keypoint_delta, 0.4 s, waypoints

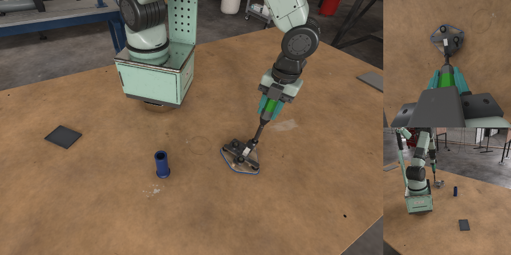R 246 406 434, 0 100 0, -81 0 59, 33. Camera 605, 2 75 67, 100 -3 0

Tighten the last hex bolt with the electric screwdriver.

R500507500474500519527501480
